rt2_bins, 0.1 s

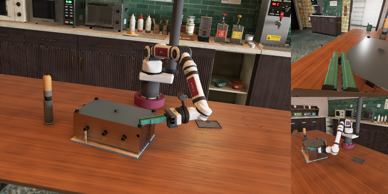R 539 48 897, 43 -90 -12, -91 -42 -6, 6. Camera 1500 181 1355, -93 -13 -35, -16 98 8

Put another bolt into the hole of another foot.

0 128 128 127 128 128 128 255
